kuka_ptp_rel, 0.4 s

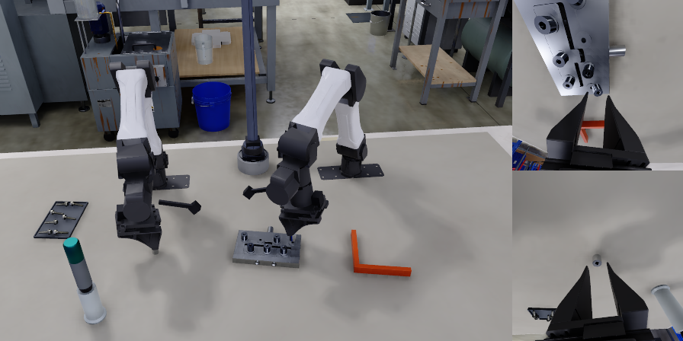R joints 3 8 114 56 101 79, 356 -273 38, 5 -19 -98, 97 24 0, 31. L joints 36 25 88 69 102 98, 358 69 55, 9 18 -98, -88 48 0, 31. Camera 1211 -80 847, -81 6 -58, 8 100 -1

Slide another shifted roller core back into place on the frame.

L: PTP_REL {A1 -0.12, A2 0.01, A3 1.11, A4 -1.07, A5 0.01, A6 0.01}
